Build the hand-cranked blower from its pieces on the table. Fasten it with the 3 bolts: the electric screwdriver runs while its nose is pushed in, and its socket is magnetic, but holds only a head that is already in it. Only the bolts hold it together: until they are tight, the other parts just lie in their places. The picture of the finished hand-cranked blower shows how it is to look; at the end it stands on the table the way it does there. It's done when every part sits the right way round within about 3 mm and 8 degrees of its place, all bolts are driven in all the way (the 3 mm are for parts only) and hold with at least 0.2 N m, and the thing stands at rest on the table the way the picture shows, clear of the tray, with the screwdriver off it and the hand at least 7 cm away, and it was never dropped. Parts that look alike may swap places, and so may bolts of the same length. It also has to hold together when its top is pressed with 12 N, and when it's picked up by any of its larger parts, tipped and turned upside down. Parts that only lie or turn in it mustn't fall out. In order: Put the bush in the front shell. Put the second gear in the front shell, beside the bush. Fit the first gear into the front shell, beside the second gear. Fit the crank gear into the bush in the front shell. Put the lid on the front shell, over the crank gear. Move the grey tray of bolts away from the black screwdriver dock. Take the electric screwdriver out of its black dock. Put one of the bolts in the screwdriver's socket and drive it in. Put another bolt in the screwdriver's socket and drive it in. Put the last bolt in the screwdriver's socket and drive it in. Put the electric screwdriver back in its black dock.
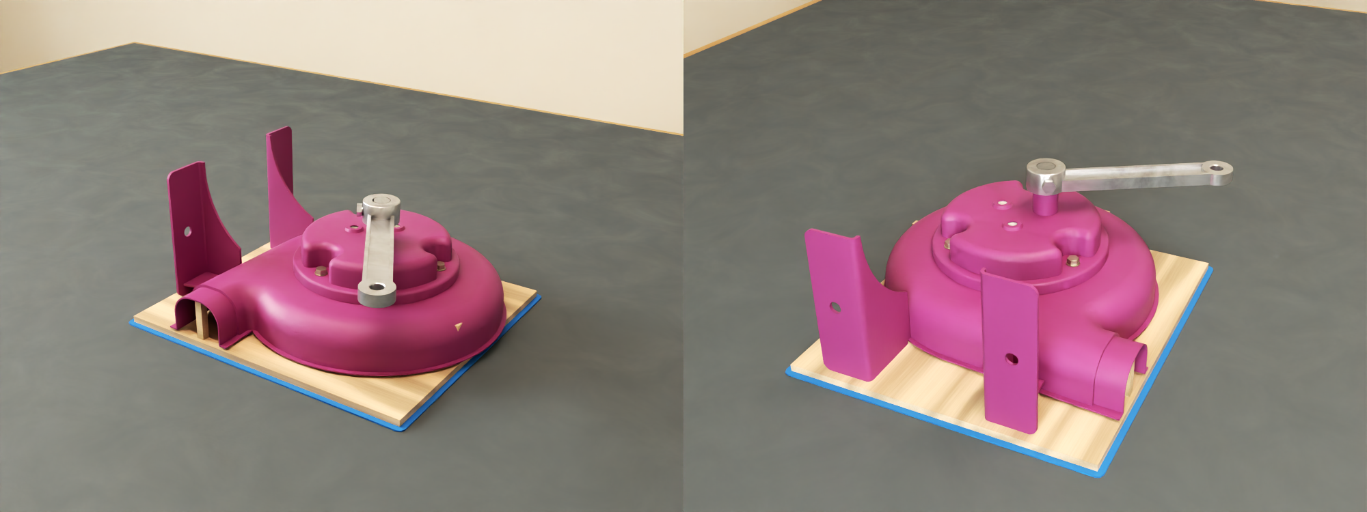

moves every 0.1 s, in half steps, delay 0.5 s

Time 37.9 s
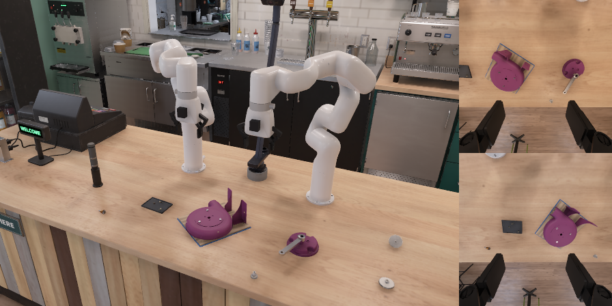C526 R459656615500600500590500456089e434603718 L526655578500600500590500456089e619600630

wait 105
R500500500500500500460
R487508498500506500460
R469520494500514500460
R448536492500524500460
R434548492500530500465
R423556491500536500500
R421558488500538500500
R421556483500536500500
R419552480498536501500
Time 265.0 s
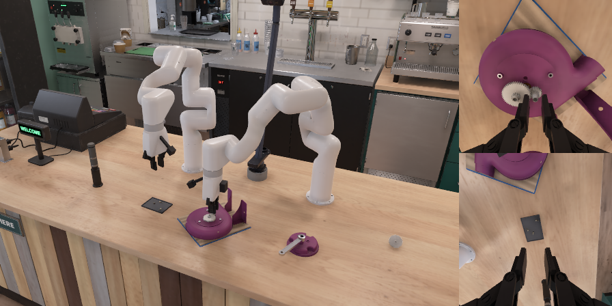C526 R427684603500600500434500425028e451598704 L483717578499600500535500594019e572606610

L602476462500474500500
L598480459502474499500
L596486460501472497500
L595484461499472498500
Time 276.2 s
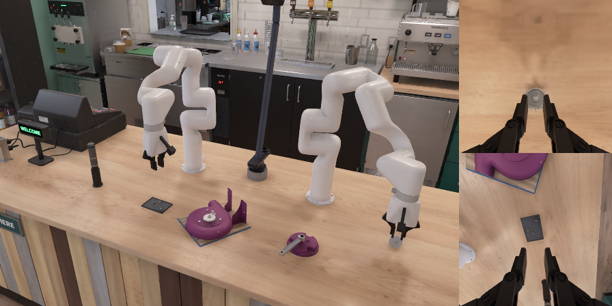C526 R427684603500600500434500425028e451598704 L653721538500600500410500544024e609600611

L500524500
L502514499
hold
L500500500
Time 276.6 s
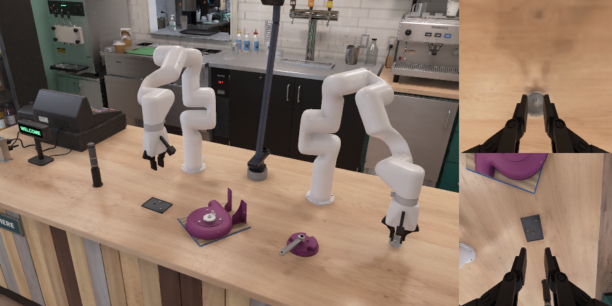C526 R427684603500600500434500425028e451598704 L653727538501600500411501545024e608601606

L498500501500500500476
hold
hold
hold
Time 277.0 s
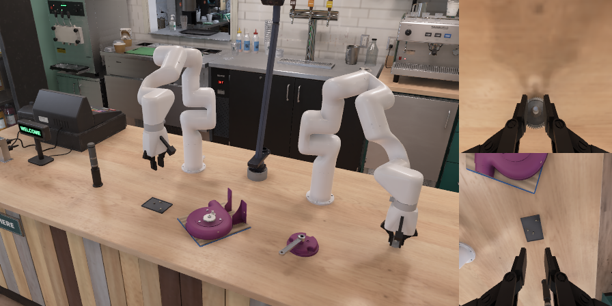C526 R427684603500600500434500425028e451598704 L653730538501600500411501545024e607602603

hold
hold
hold
hold
hold
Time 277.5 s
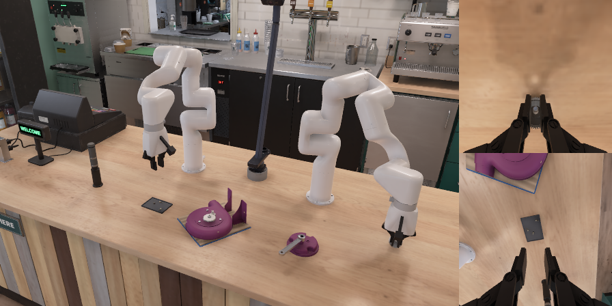C526 R427684603500600500434500425028e451598704 L653731538501600500411501545008e607602603

hold
hold
hold
hold
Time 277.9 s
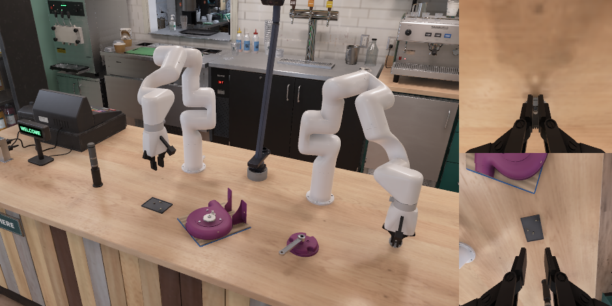C526 R427684603500600500434500425028e451598704 L653731538501600500411501545007e607602603

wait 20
R507498496499496498503 L500490500
R517494489497490495503 L496470502
R531490481495482491503 L490456503501498502500
R547488477492476486495 L480452504503494505500
R557486472490470485500 L458458506506486511500
R556484468487470484500 L434468508508478516500
R557484467487468484506 L417476510512474518500
R558482469487468484500 L412474509515472519500
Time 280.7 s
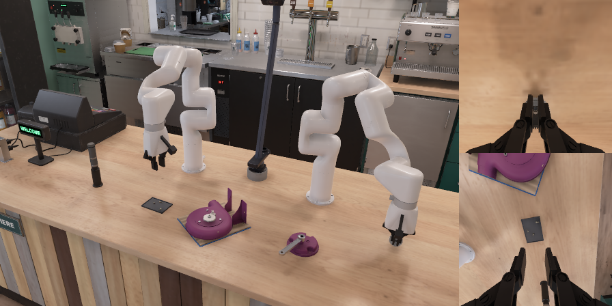C526 R429683601503600498438500421031e450598704 L652726538501600500411501545007e608600609

R558482469485470485500 L414474509516472521500
R558482469484470486500 L413474510516474521500
R558482469484470486500 L414474512518472520500
R556480470481470485500 L413472510517472518500
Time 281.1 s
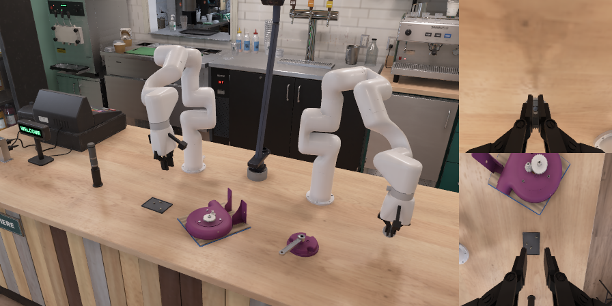C526 R441680595515599492457499410026e450598702 L641718540492600504406491533007e609598618

R557480472479470486500 L409470512519474519500
R558480473480472488500 L413472515521474518500
R561478470480472488500 L409472512521474518500
R558480469478472489500 L408474510521474518500
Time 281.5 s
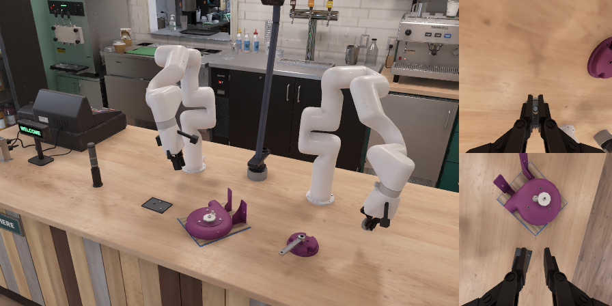C526 R454676588527595487479492402026e450598700 L622713543476596511404475511007e609598623

R558482469476472490500 L411478511523476517500
R560480468476472488500 L413478515525476516500
R561480465474474489500 L412478518526476515500
R555480466474476489500 L411478516526476515500
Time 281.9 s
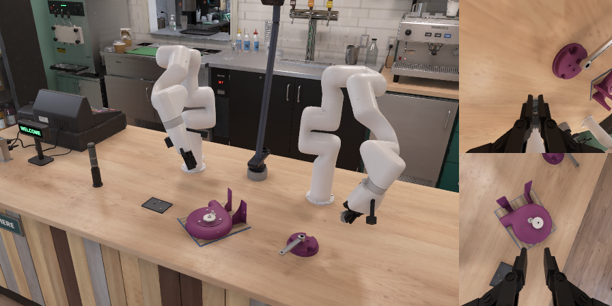C526 R467671582539590481500479402026e450598698 L603707546461590518408463487007e609598625

R556480470475474491500 L410476514526478515500
R553480472476478493500 L414476512526478515500
R549482476477482492500 L411474511528480514500
R534488484481486494500 L411474511530480514500
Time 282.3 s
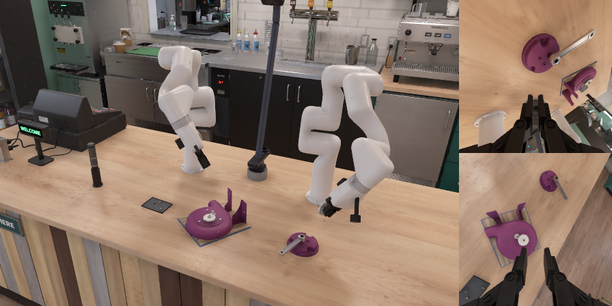C526 R480667574551582475518462409026e452598694 L584702548448581525417458464007e609598625

R518492491487492498500 L410470510530480514500
L410470510530482514500
R503500501 L408472510532484513500
L409472512532484513500
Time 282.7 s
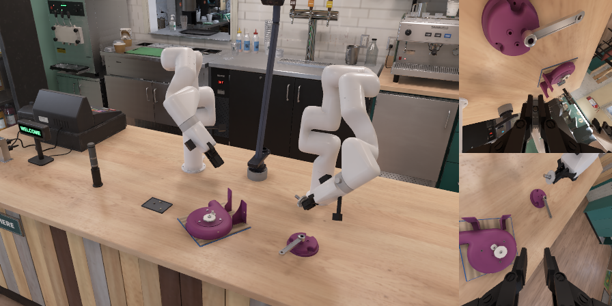C526 R492663568561574471530445422026e454598690 L565696552435570530429459443007e607598624

L414474512532484513500
L416476513533486512500
L421478513533488512500
L420478511531490511500
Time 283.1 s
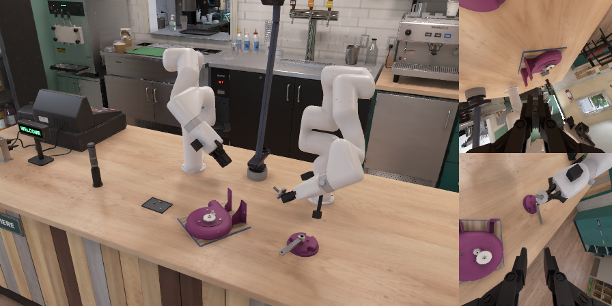C526 R495662566563571469533439428026e454598689 L545690554425556535441468425007e605598620

L429480506525490509500
L444482505520492508500
L470492503512496505500
L487496500505498502500
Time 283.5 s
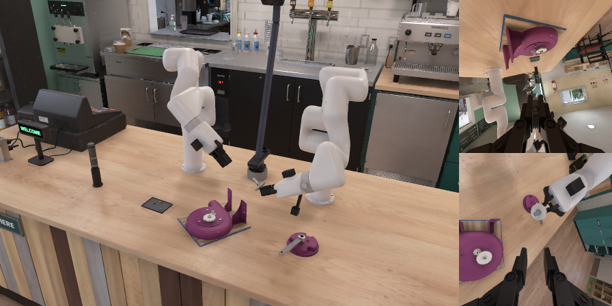C526 R495661566563571469533439428026e454598689 L527684557417540539452484414007e601599616

hold
hold
hold
hold
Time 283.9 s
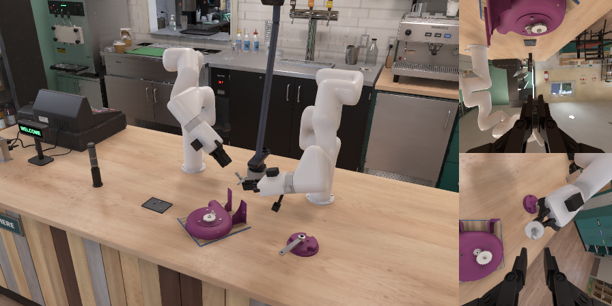C526 R495661566563571469533439428026e454598689 L513680559413528540457497410007e597599613

hold
hold
hold
hold
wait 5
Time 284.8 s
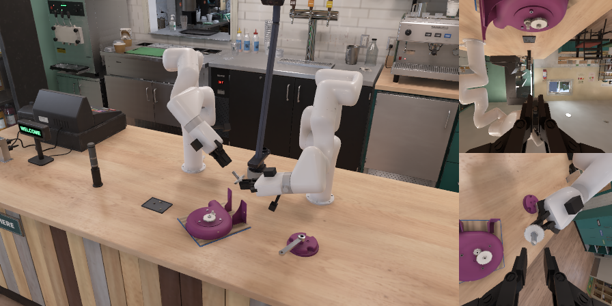C526 R495661566563571469533439428026e454598689 L512680559413527540458498409007e597599613

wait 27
R500500500507506496500
R500502500516518492500
R500502500528534485500
R502502499545548478500
R500500500552558474500
R500502500556562473500
R503502501557564472500
R502500499557564472500
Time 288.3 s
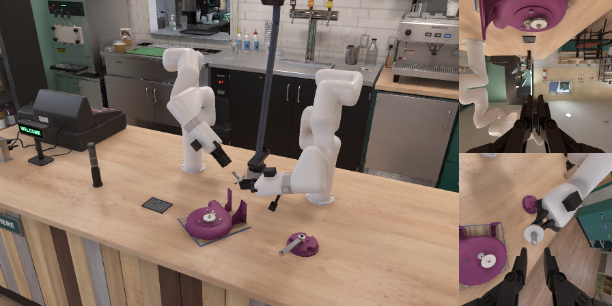C526 R495662566564571469518447417026e454598689 L512680559413527540458498409007e597599613

R501500502549554476500
R498502501536540483500
R500500500521524489500
R500500500509510495500
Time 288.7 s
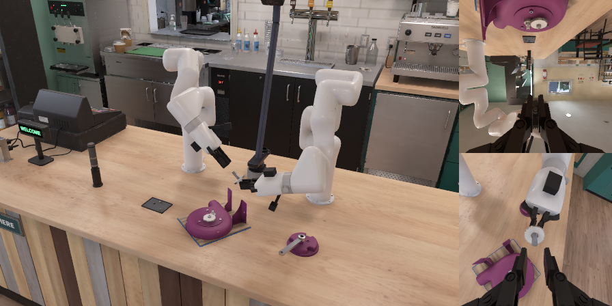C526 R496662566564571469469486406026e454598689 L512680559413527540458498409007e597599613

hold
R500500500500500500500
hold
hold
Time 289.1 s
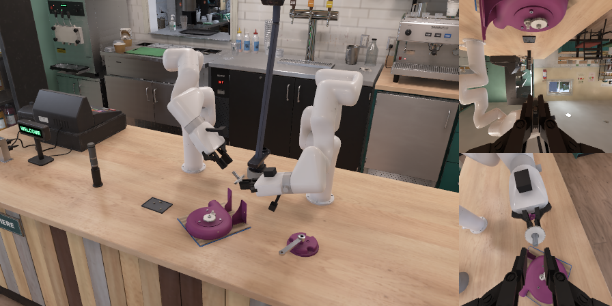C526 R496662566564570469442517420026e454598689 L512680559413527540458498409007e597599613

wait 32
R500500500505506497500
R500500500517518493500
R500500500531534486500
R500500500545550478500
R500500500552558474500
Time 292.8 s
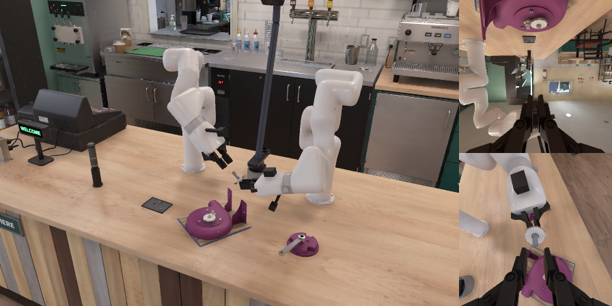C526 R496662566564571469441518421026e454598689 L512680559413527540458498409007e597599613

R500500500556562473500
R500500500556562473500
R500500500557564472500
R502500499549554476500
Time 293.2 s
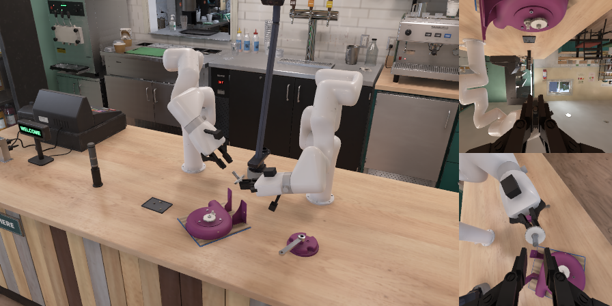C526 R496662566563571469428540444026e454598689 L512680559413527540458498409007e597599613

R500500500536540483500
R499500498522524490500
R500500500509510495500
hold
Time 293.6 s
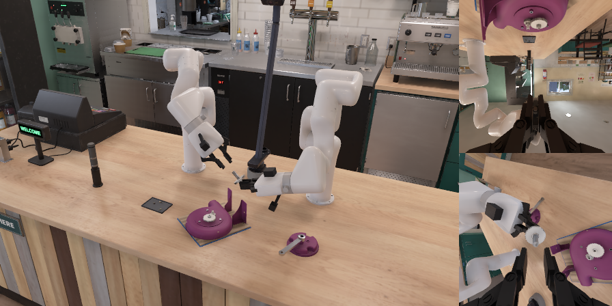C526 R496662566564571469427568504026e454598689 L512680559413527540458498409007e597599613

hold
hold
hold
hold
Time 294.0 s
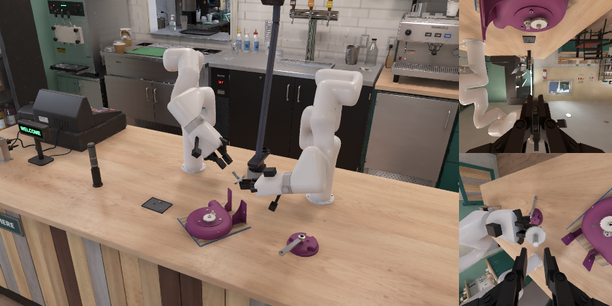C526 R496662566564571469437571531026e454598689 L512680559413527540458498409007e597599613

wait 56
R500500500502502499500
R500500500509510495500
R500500500520522491500
R500500500536540483500
R499500498549554476500
R497500499554560474500
R500498500554560474500
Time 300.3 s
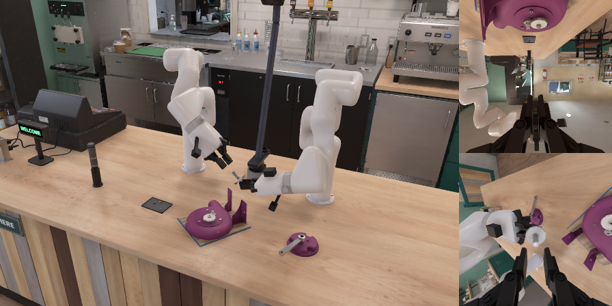C526 R496662566564571469438571533026e454598689 L512680559413527540458498409007e597599613

R500498500556562473500
R500500500556562473500
R500500500554560474500
R503500501552558474500
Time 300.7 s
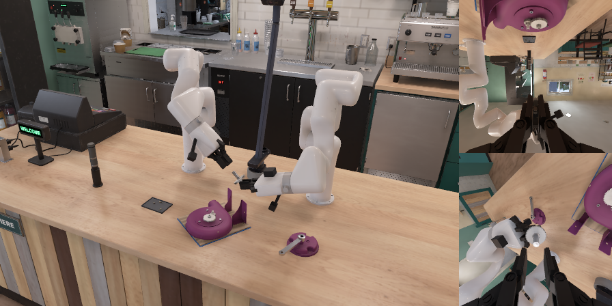C526 R495662566564571469464562569026e455598689 L512680559413527540458498409007e597599613

R500500500545550478500
R498500501533534485500
R502504499522522490500
R510510497514514492500
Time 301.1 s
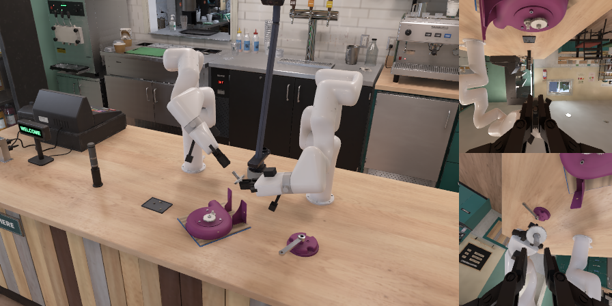C526 R495662566564570469514529595026e455598689 L512680559413527540458498409007e597599613

R516516496514514492500
R515518494516516492500
R513512495512512493500
R509508495511510494500
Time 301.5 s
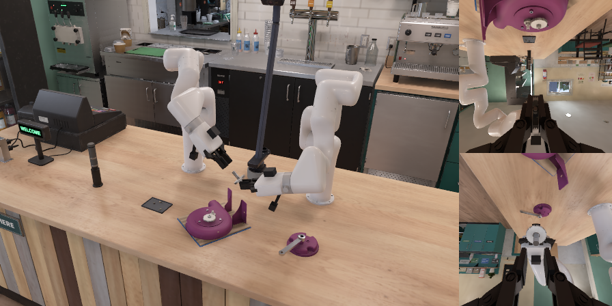C526 R495662566564571469546497589026e455598689 L512680559413527540458498409007e597599613

R505504497
hold
hold
hold
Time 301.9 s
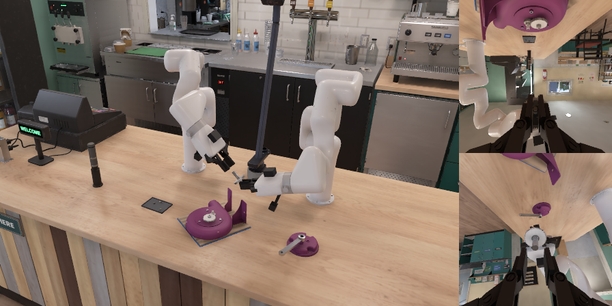C526 R498665565565570470555484582026e456599686 L512680559413528540458498409007e597599613

hold
hold
hold
hold
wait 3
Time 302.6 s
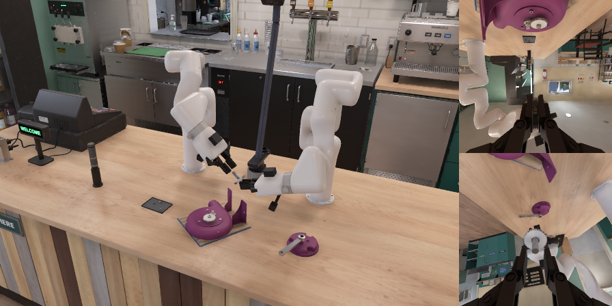C526 R499666565565570470557481580026e456599686 L512680559413527540458498409007e597599613

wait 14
R504504498
R510512497
R513518495
R512518493
R511514492
R513514495
R510508497499500498500
R504504498
R502502499
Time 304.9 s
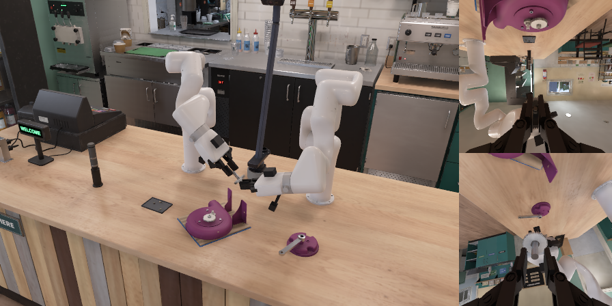C526 R501669563565570470557481580026e457599684 L512680559413528540458498409007e597599613

hold
hold
hold
hold
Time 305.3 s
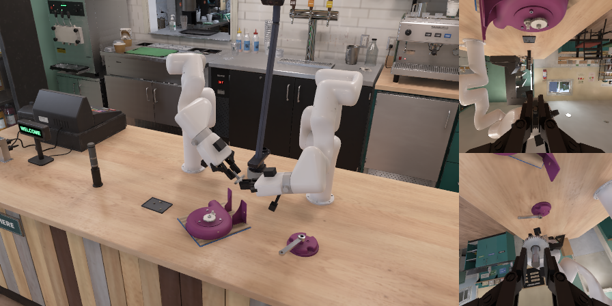C526 R503671563565570470557481580026e457600682 L512680559413527540458498409007e597599613

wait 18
R500500500500500500474
hold
hold
hold
hold
hold
hold
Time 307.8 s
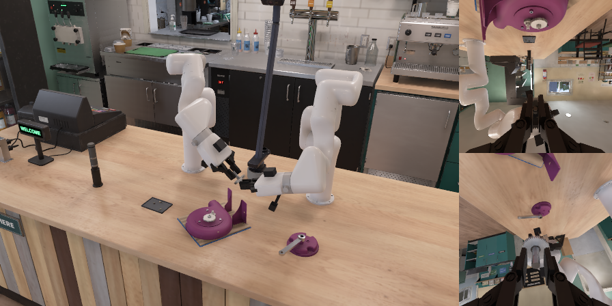C526 R503671563565570470557481580024e457600682 L512680559413527540458498409007e597599613

hold
hold
hold
hold
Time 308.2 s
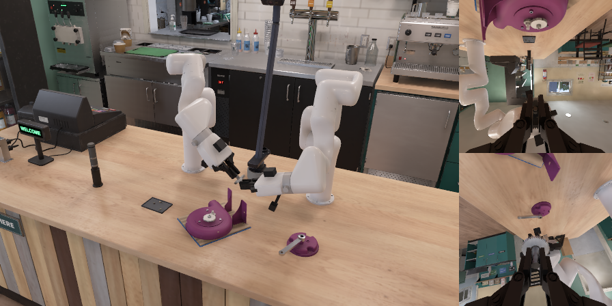C526 R503671563565570470557481580011e457600682 L512680559413528540458498409007e597599613

hold
hold
L500500500500500500517
hold
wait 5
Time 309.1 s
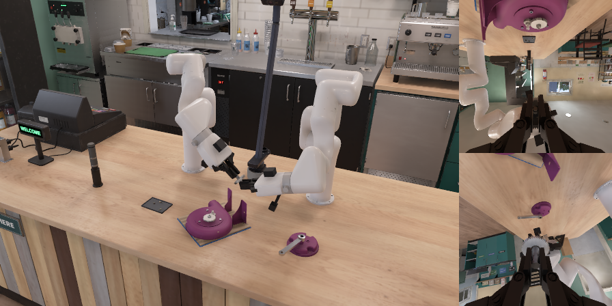C526 R503671563566570470557480580011e457600682 L512680559413528540458498409008e597599613

hold
hold
hold
hold
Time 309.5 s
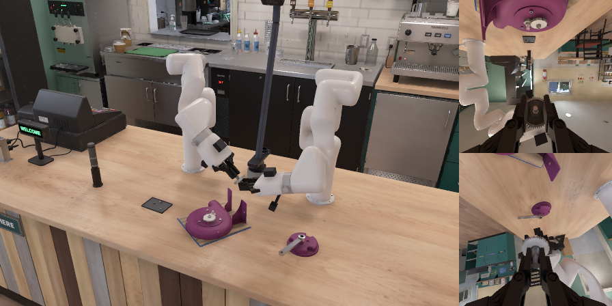C526 R503671563565570470557481580011e457600682 L512680559413528540458498409025e597599613

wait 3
L503500501
L517494493
L536486483
L550480475
L553482476500502500515
L552484474499500498500
R500500500500498500500 L549488476498500496500
R500500500491490505500 L540500481493502488500
R499500498478478510500 L536514483490502478500
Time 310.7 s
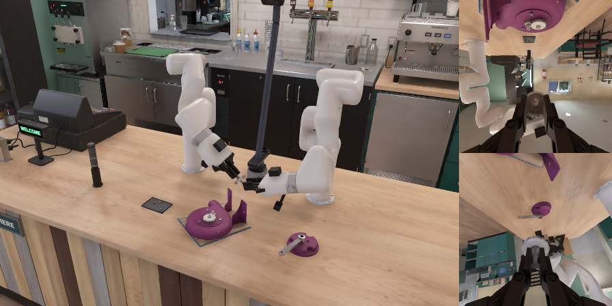C526 R503671563565570470557481580011e457600682 L519678556413528540458498409025e599599614

R500500500462458518500 L532524483487500471500
R500500500447444524500 L532530483485500467500
R500498500442438527500 L528530485484500466500
R500498500442438527500 L530528484484500466500
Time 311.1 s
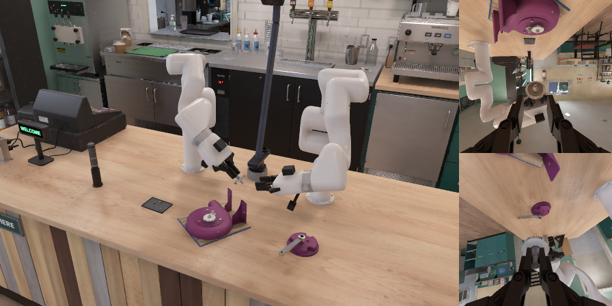C526 R503672563565570471555483582011e457600682 L529676551414532539458498409039e601599614

R500498500442436527500 L530526484484500466500
R500500500440436528500 L533528485483500464500
R500500500440436528500 L532526483483500464500
R500500500442438527500 L530526484484500466500
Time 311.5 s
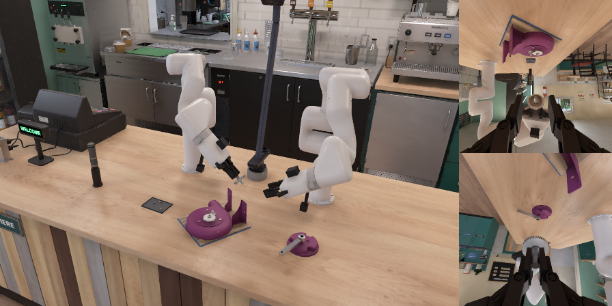C526 R503671563565570471520522596011e457600682 L536682547424555535457498410040e603598618

R500500500442438527500 L530526484484500466500
R501502502442436527500 L529528487486500465500
R499502503442434527500 L532528488486500465500
R498500501442438527500 L533526489484500466500
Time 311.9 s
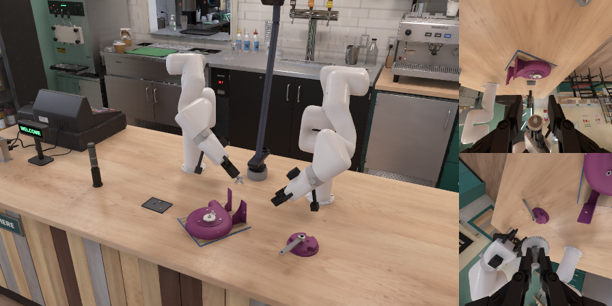C526 R503671562565570471468560573011e457600682 L543688543441576527457499410039e604598622

R499498498441438525500 L534528487484500466500
R500500500441436525500 L530530484484502466500
R499502498442438527500 L531532486484500466500
R502500499442436527500 L530532488485500467500
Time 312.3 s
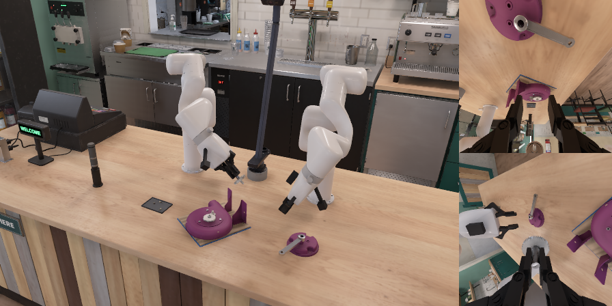C526 R503671563565570471431571517011e457600682 L550693540462591518457499410040e604598624

R501500502440434528500 L524536490489500474500
R498500501440436528500 L514542492492500481500
R502500499442438527500 L507544496
R501500497442438527500 L501540497498502496500
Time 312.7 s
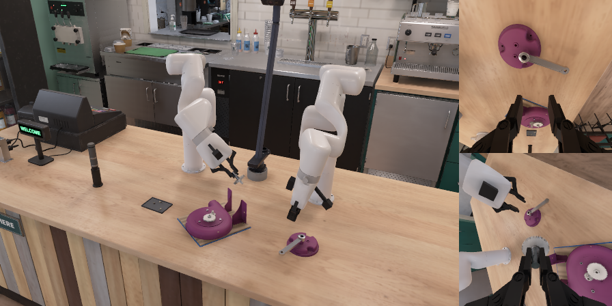C526 R503671563565570470426550455011e457600682 L557700537486599506456499410040e603598624

R499500498441436525500 L500526500499514498500
R500498500439434526500 L499512503500532500500
R501498502440436528500 L498500501498556501500
R501498502440438528500 L498498501498576501500
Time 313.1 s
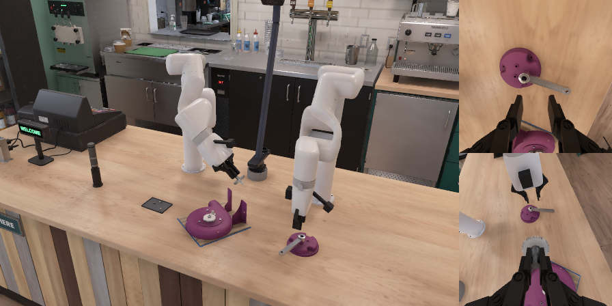C526 R504671563565570470454505411011e457600682 L561708535500600500456500410040e600598620

R500500500440438528500 L497498499500586500500
R500502500442438527500 L500500500500588500500
R500500500454450520500 L500502500500586500500
R497500499467464515500 L500500500500586500500
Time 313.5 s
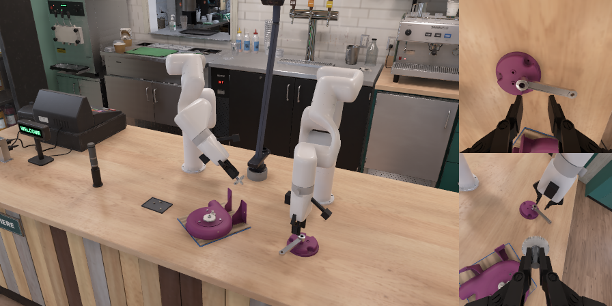C526 R504671563565570470503459409011e457600682 L561711535500600500436500423039e600598619

R490510503485480515500 L499498498500586500500
R484520508500492518500 L500498500500588500500
R472534515510500522500 L502500499500586500500
R460544519515502528500 L501500502500582500500
